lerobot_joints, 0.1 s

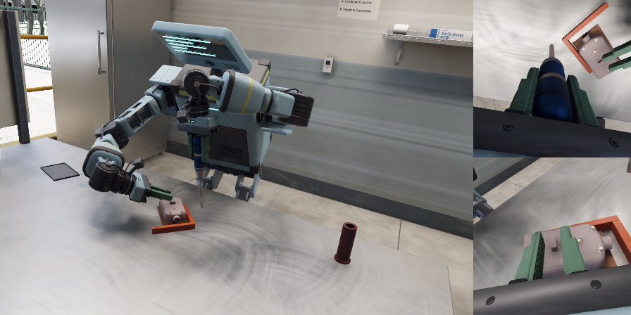R joints 95 16 -68 58 -51 91 -93, 508 -1 73, -59 71 -37, 77 64 0, 21. L joints 135 22 -86 82 99 -106 -133, 551 121 251, -1 10 -99, -24 -97 -10, 33. Torso joints 344. Base. Camera 1410 498 603, -90 -28 -35, -33 94 10
{"right_j1.pos": 94.7, "right_j2.pos": 15.9, "right_j3.pos": -67.9, "right_j4.pos": 58.3, "right_j5.pos": -51.1, "right_j6.pos": 90.9, "right_j7.pos": -92.8, "right_grip.pos": 19, "left_j1.pos": 135.4, "left_j2.pos": 22.2, "left_j3.pos": -86.0, "left_j4.pos": 82.2, "left_j5.pos": 99.4, "left_j6.pos": -106.5, "left_j7.pos": -132.8, "left_grip.pos": 30, "t1.pos": 343.8, "forward.pos": 0.0, "left.pos": 0.0, "turn_left.pos": 0.0}

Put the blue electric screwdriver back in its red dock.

{"right_j1.pos": 97.9, "right_j2.pos": 16.8, "right_j3.pos": -66.7, "right_j4.pos": 57.3, "right_j5.pos": -49.5, "right_j6.pos": 93.9, "right_j7.pos": -91.1, "right_grip.pos": 19, "left_j1.pos": 141.0, "left_j2.pos": 25.1, "left_j3.pos": -97.4, "left_j4.pos": 80.5, "left_j5.pos": 103.0, "left_j6.pos": -103.8, "left_j7.pos": -126.6, "left_grip.pos": 0, "t1.pos": 341.5, "forward.pos": -0.1, "left.pos": 0.2, "turn_left.pos": 0.0}
